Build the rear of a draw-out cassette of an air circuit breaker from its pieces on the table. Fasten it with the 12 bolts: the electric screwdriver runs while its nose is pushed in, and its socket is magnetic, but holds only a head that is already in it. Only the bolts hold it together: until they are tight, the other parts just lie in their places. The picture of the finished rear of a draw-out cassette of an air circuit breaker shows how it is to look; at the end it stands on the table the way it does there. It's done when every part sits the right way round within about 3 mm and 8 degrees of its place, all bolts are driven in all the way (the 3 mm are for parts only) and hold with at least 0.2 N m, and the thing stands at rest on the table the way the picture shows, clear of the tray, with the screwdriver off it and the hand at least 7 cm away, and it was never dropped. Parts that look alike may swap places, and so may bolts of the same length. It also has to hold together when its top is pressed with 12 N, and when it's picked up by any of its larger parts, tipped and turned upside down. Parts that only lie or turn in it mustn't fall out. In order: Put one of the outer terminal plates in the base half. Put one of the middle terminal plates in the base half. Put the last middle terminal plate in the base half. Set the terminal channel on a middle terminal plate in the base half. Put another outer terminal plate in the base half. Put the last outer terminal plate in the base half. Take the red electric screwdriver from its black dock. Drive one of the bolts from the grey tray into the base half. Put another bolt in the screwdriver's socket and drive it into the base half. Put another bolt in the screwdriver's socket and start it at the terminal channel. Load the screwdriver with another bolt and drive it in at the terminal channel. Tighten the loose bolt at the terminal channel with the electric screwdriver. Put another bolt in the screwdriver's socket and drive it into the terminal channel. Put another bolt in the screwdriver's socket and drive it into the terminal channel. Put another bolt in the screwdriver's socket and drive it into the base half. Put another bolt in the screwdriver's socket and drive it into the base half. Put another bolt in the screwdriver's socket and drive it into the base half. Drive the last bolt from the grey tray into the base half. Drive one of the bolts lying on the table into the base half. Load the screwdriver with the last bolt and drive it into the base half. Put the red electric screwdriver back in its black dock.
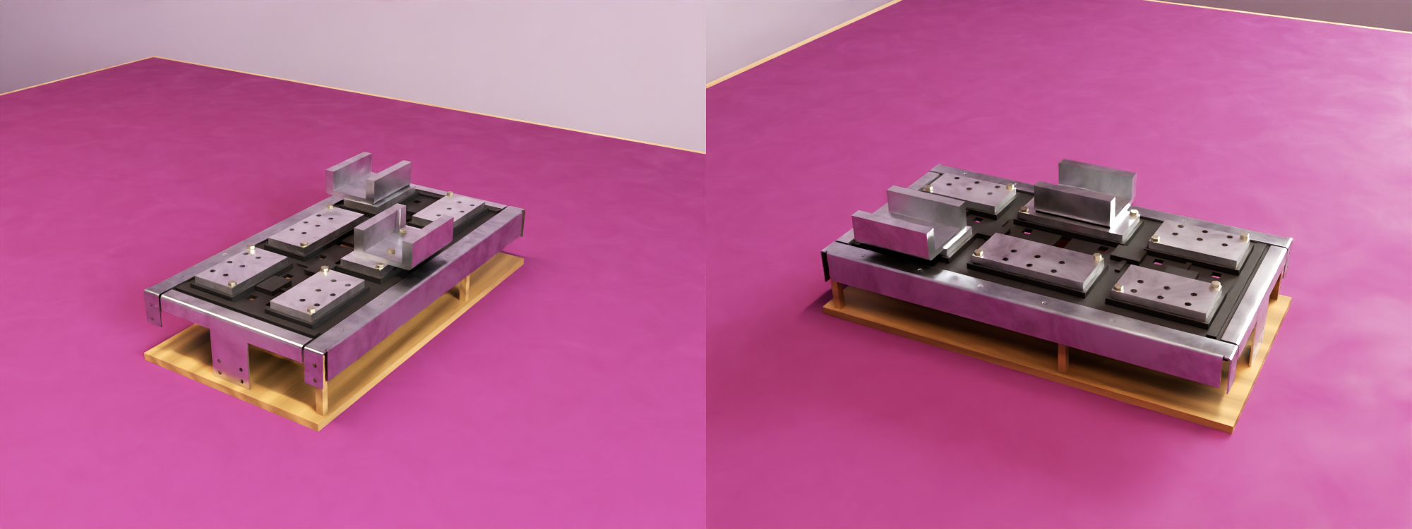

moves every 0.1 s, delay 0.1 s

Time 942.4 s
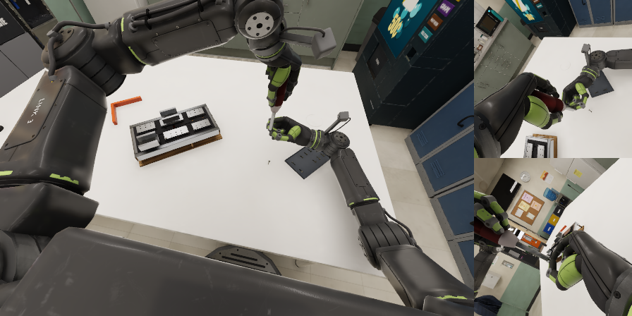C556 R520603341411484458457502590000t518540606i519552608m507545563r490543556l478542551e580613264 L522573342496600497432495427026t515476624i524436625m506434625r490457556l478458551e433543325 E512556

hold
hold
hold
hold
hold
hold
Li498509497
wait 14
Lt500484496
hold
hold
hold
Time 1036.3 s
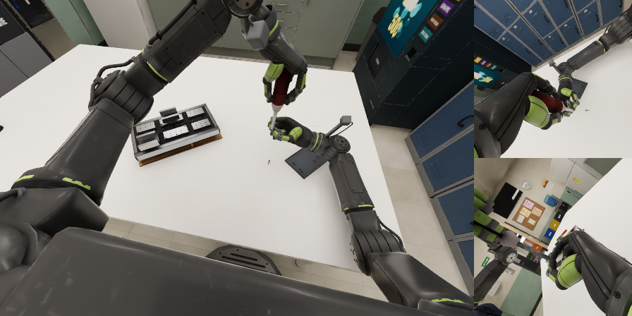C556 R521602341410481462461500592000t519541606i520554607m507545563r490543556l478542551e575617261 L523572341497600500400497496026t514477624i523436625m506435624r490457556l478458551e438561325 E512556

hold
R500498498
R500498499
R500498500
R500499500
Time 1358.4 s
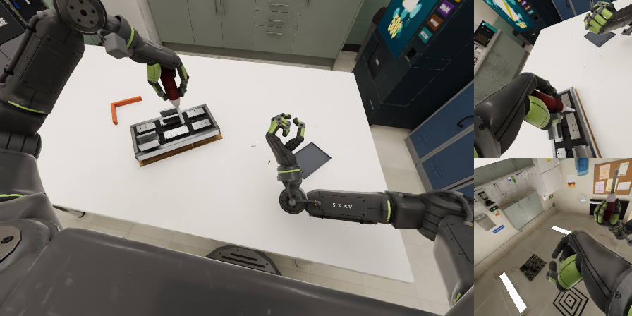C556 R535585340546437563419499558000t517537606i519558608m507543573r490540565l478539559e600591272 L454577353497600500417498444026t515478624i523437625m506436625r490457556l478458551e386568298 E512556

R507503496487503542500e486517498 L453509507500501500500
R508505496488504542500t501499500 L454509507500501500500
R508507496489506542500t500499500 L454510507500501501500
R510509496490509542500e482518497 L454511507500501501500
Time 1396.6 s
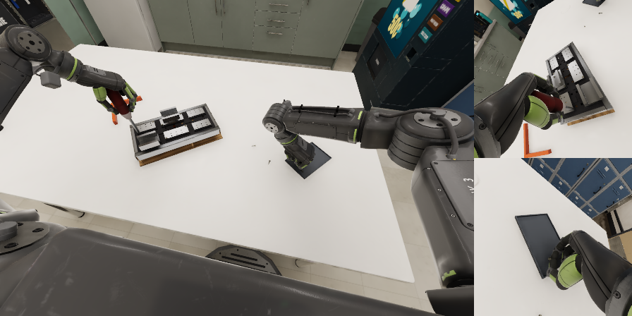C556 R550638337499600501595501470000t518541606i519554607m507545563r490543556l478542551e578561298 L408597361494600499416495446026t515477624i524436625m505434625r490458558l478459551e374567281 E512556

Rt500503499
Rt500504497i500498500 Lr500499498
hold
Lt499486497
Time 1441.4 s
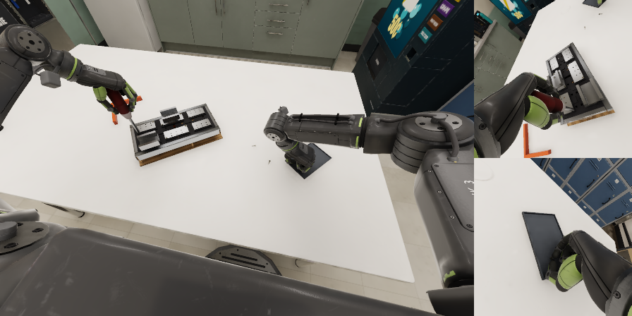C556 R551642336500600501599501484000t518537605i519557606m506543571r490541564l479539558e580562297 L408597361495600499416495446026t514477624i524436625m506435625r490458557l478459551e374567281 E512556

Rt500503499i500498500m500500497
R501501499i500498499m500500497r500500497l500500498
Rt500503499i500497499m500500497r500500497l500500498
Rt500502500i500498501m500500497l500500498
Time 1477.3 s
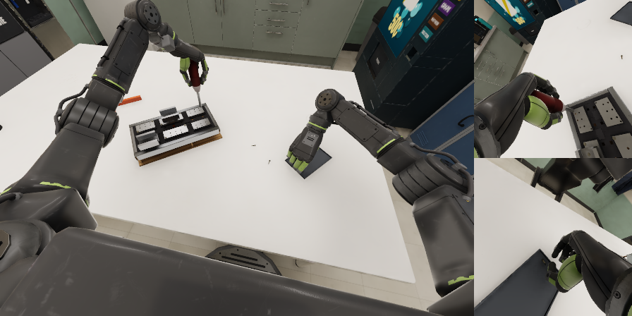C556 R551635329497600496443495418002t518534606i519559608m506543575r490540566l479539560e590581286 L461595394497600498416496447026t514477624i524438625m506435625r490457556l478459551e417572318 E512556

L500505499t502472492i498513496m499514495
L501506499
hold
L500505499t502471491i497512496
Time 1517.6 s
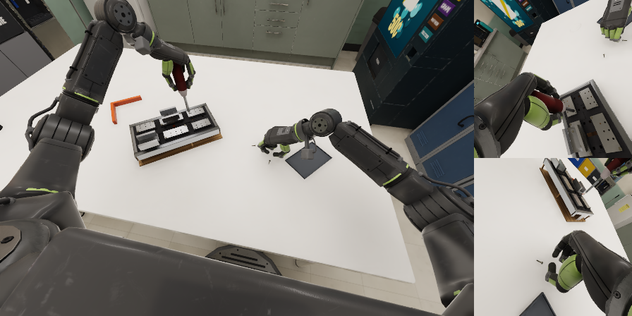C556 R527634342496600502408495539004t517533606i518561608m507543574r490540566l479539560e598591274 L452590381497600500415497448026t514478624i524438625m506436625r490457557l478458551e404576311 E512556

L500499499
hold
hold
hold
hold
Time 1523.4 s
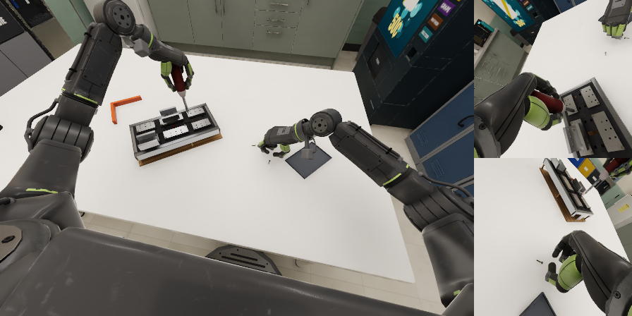C556 R527634342495600502408495539004t517533606i518561608m507543574r490540566l479539560e598591274 L451591381497600500415497447026t514478624i523438625m506436625r490457557l478458551e404576311 E512556

hold
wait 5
L501498498
L502500498
L502501498
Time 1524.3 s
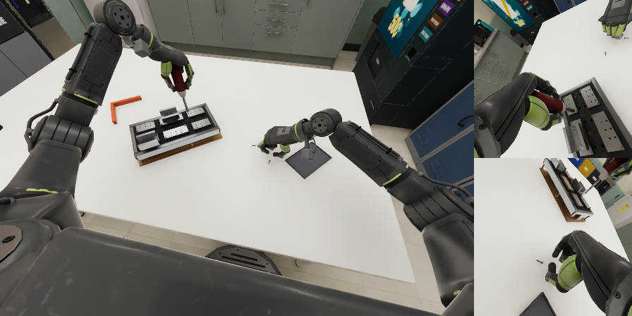C556 R527634342495600502408495539004t517533606i518561608m507543574r490540566l479539560e598591274 L451591381497600500415497447026t514478624i523438625m506436625r490457557l478458551e404576311 E512556

L502502497
L501501498
L501501498
L501501499
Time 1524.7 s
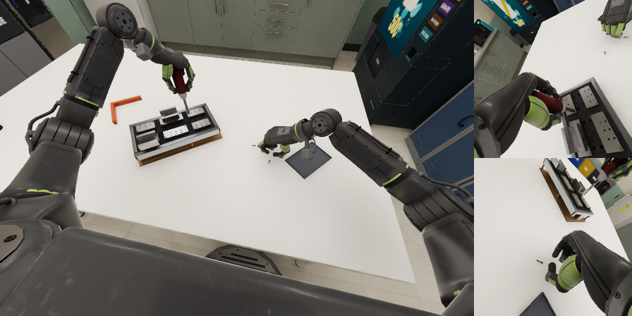C556 R527634342495600502408495539004t517533606i518561608m507543574r490540566l479539560e598591274 L451593381497600500415497447026t514478624i523438625m506436625r490457556l478458551e404577310 E512556

L500501499
L500501499
L500501499
L500500499
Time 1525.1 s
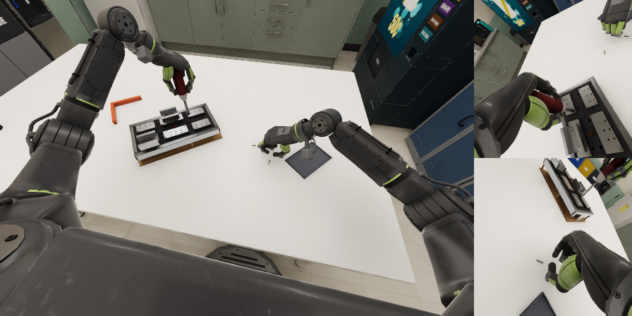C556 R527634342495600502408495539004t517533606i518561608m507543574r490540566l479539560e598591274 L451594381497600500415498447026t514478624i523438625m506436625r490457557l478458551e403578310 E512556

L500499499
hold
hold
hold
hold
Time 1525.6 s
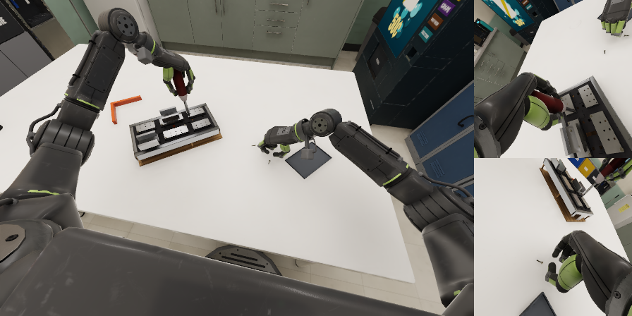C556 R527634342495600502408495539004t517533606i518561608m507543574r490540566l479539560e598591274 L451595381497600500415498447026t515478624i523438625m506436625r490457557l478458551e403578309 E512556

hold
L501498499t500484497i498510497m500507498
L501500499t501477494i498513495m500510496
L501503498t501476493i498514494m500511495
L501504498t501472492i498517494m500514495
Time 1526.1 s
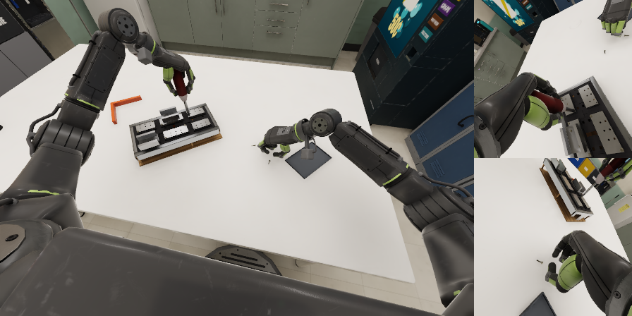C556 R527634342495600502408495539004t517533606i518561608m507543574r490540566l479539560e598591274 L451595381497600500415498447026t515478624i523438625m506436625r490457557l478458551e403578309 E512556

L500505499
hold
L500505499
hold
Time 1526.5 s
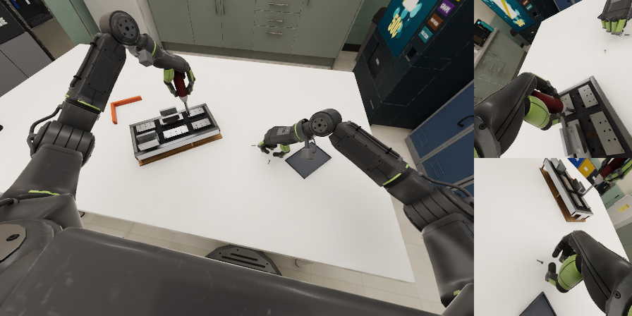C556 R527634343495600502408495539004t517533606i518561608m507543574r490540566l479539560e597591275 L451596382497600501415498447025t514478624i524439625m507437625r490457556l478458551e403579310 E512556

Lt502472492
L500505498
hold
L500505499
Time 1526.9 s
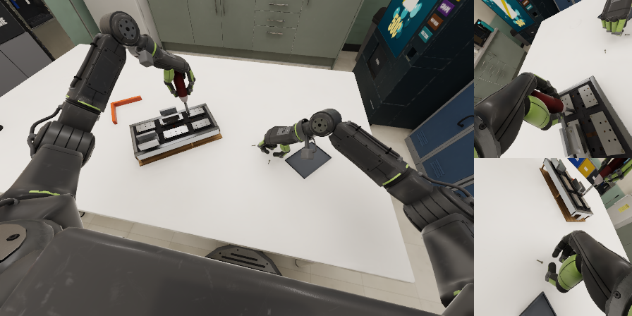C556 R527634343495600502408495539004t517533606i518561608m507543574r490540566l479539560e597591275 L451596382497600501415498447025t514478624i524439625m507437625r490457556l478458551e403579309 E512556

hold
L500505498
L500505498
Lt503471492
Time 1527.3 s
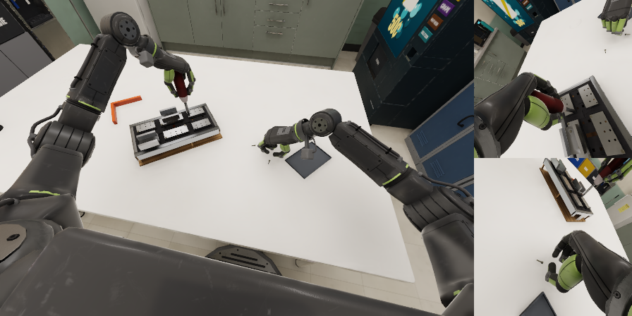C556 R527634343495600502408495539004t517533606i518561608m507543574r490540566l479539560e597591275 L451596382497600501415498447025t514478624i524439625m507437625r490457556l478458551e403579310 E512556

hold
hold
hold
Le504507500
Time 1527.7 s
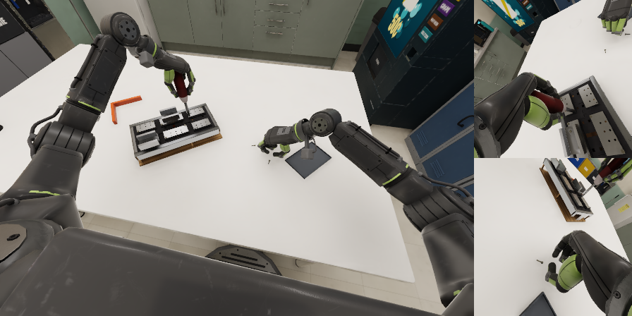C556 R527634343495600502408495539004t517533606i518561608m507543574r490540566l479539560e597591275 L451596382497600501415498447025t515478624i524439625m507437625r490457556l478458551e403579309 E512556

L500505498
hold
hold
L500505499
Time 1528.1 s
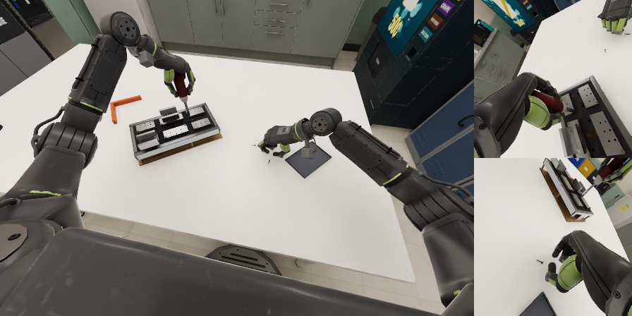C556 R527634343495600502408495539004t517533606i518561608m507543574r490541566l479539560e598591275 L451596382497600501415498447025t515478624i524439625m507437625r490457556l478458551e404580310 E512556

hold
hold
L500505498
hold
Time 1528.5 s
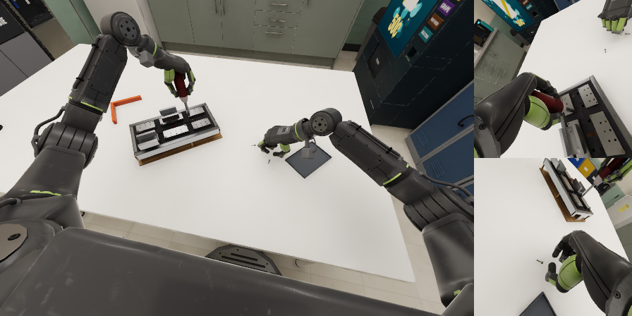C556 R527634343495600502408495539004t517533606i518561608m507543574r490540566l479539560e598591275 L451596382497600501415498447025t515478624i524439625m507437625r490457556l478458551e404580310 E512556

hold
Lt503471491
L499505498
R500501498
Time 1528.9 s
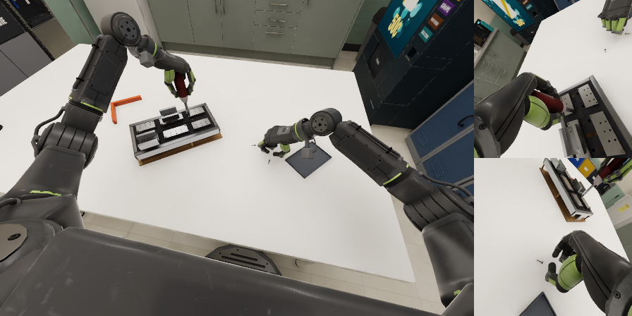C556 R527634343495600502408495539004t517533606i518561608m507543574r490540566l479539560e598591275 L452596382497600501415498447025t515478624i524439625m507437625r490457556l478458551e404580310 E512556

R500503496
R500505496 L500505498
R500504496
R499504496
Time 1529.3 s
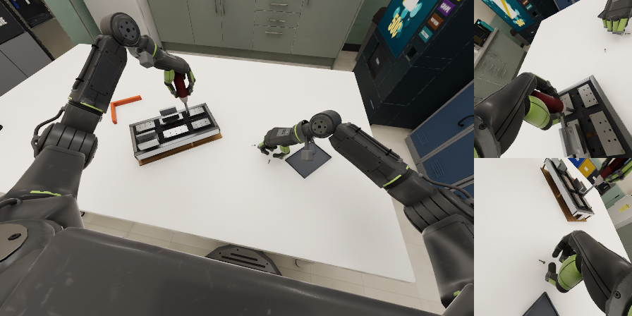C556 R527635342495600502408495539004t517533606i518561608m507543574r490540566l479539560e598591274 L451597382497600501415498447025t515478624i524439625m507437625r490457556l478458551e404580310 E512556

R499504496 L500505499
R499504496
R500504496 L500505498
R500504497
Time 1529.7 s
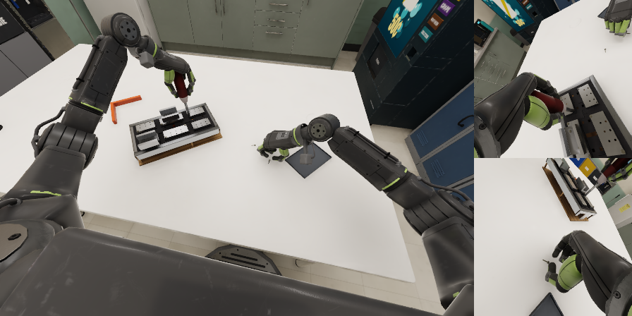C556 R527637340495600502408495539004t517533606i518561608m507543574r490540566l479539560e598592273 L451597382497600501415498447025t515478624i524439625m507437625r490457556l478458551e404580310 E512556

R500504497 Li497515495
R500504497 Lt503472491
R500504497 L500505498
R500504498
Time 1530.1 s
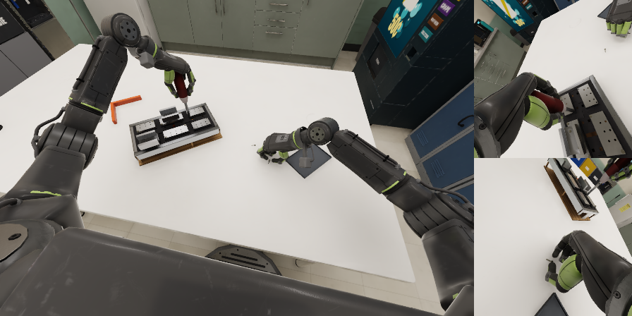C556 R527639339495600502408495539004t517533606i518561608m507543574r490540566l479539560e598593272 L451597382497600501415498447025t515478624i524439626m507437625r490457556l478458551e404580310 E512556

R500503499
R500502499 Lm498513494
L500505499
hold
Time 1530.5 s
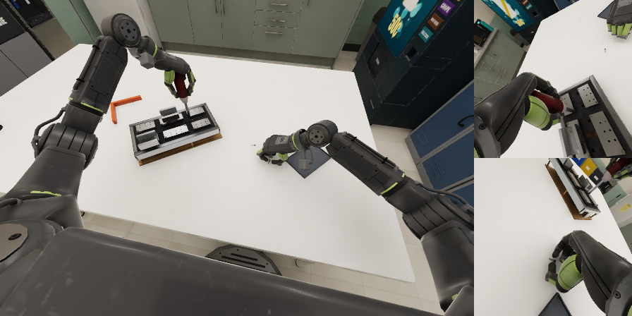C556 R527641339495600502408495539004t517533606i518561608m507543574r490540566l479539560e598594272 L451597382497600501415498447025t515478624i524439626m507437625r490457556l478458551e404580309 E512556

L500505498
L500505497t495473492i497517494
Lt491473492
hold
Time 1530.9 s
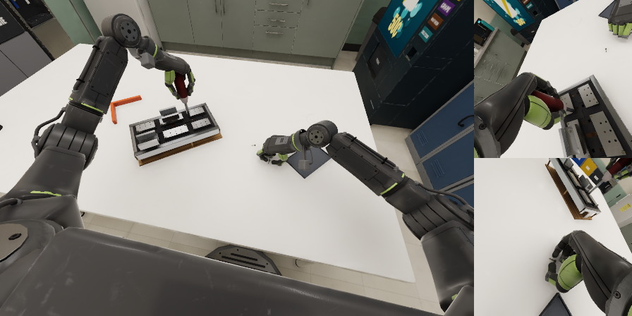C556 R527641339495600502408495539004t517533606i518561608m507543574r490540566l479539560e598594272 L452597382497600501415498447023t522477624i524439626m505439624r490457556l478458551e404581309 E512556

Lt492473492i498516494m501512495
R500500500
R500501500 L499506499t492473492
R500502499t500502500i500498500 Lt492473491m500512495
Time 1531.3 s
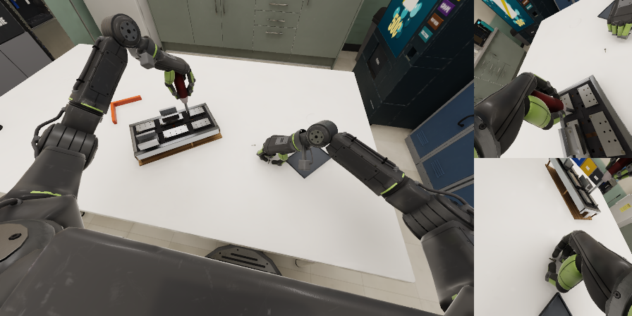C556 R527641339495600502408495539004t517533606i518561608m507543574r490540566l479539560e598594272 L451597382497600501415498447024t520478624i524439626m506438625r490457556l478458551e404581309 E512556

R500502499i500498499l500500499 Lt491472491
Rt501504498i501496498m500500497r500500498l500500498
Rt501506497i501494497r500500497l501500497
Rt501505498m500500497 Lt491472491i497515494
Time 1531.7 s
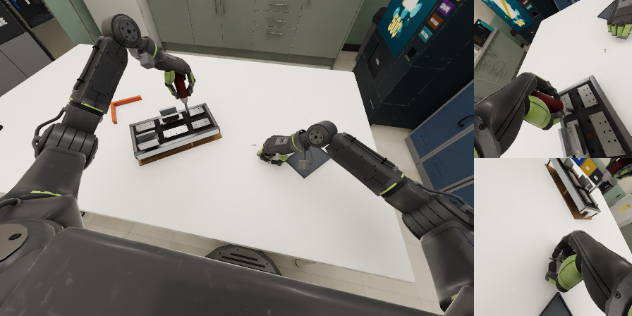C556 R527641339495600502408495539001t517535605i518559607m507543573r490540566l479539559e598594272 L451597382497600501415498447024t519478624i524439626m506438625r490456556l478458551e404581310 E512556

Rm500500497r500500497l501500497
Rt500502500i500498500m500500497r499500497 Li497514495
R500500500t500502500m500500497l500500498 Lt491472491
R500501500i500498500m500500497r500500497l500500498 Lt490472491
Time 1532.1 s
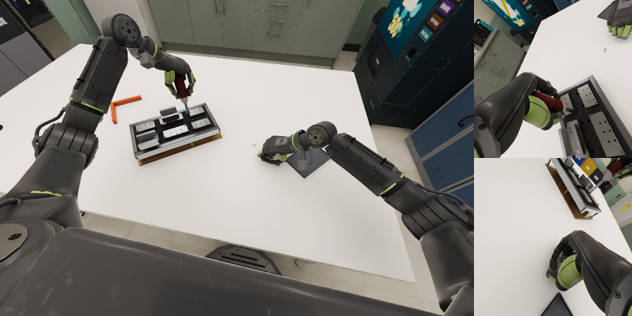C556 R526642339495600502408495539000t518540603i519554605m507543569r490540562l479539556e598594272 L452597382497600501415498447024t519478624i524440626m506438625r490456556l478458551e404581310 E512556

Rt500502500m500500497l500500498
Rm500500497r500501497l500501498
Rt500503500i500497500m500500497l500501498
Rt500503499m500501498 Lt490472491
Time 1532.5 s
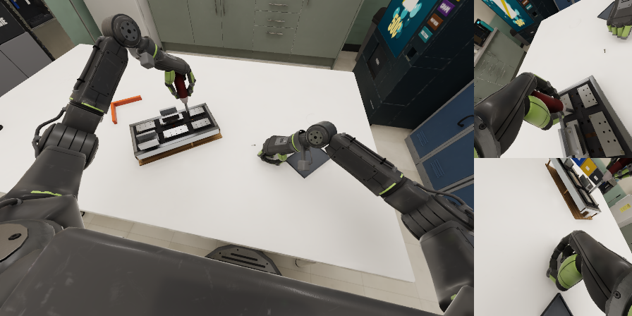C556 R526642339495600502408495539000t518540604i519554605m507544565r490540559l479539553e597594272 L452597382498600501415498447024t518478624i524440626m506438625r489456556l478458551e404581310 E512556

Rr500501498l500501499
Rt500502500i500498500
Ri500499500m500500501r500501500l500501500 Lt490472491
Rm500500502r500500502l500500501 Lt490472491
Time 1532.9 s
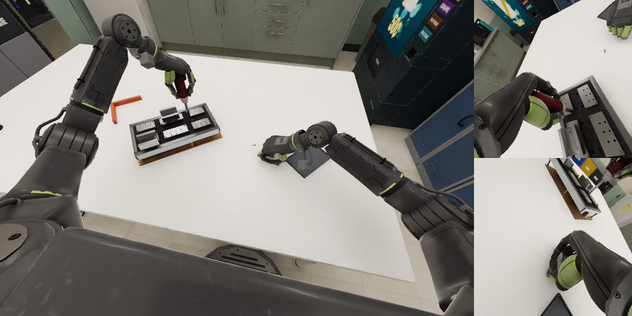C556 R526642339495600502408494539000t518540604i519553606m507544563r490542557l478541552e597594272 L452597382498600500415498447024t517478624i524440626m506438625r489456556l478458551e404581310 E512556

Rm500500503l500500502
Rr500500502 Lt490472491
Re491516493
Lt490472491
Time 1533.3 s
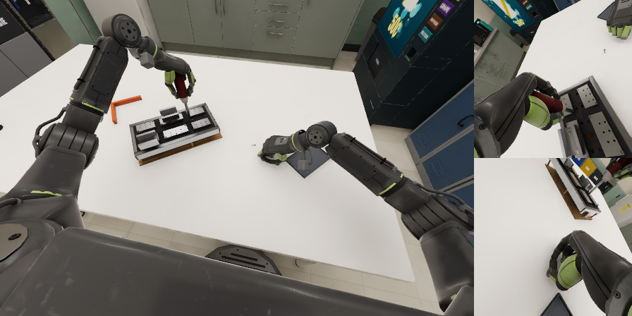C556 R526642339495600502408494539000t518540605i519554606m507544566r490542559l478541553e597594272 L452597382498600500415498447024t516478624i524440626m506438625r489456556l478458551e404581310 E512556

R500500499
R500497499500500499500i500498500
R501492499i500498499 Lt490472491
R501488500t500503499i501497498
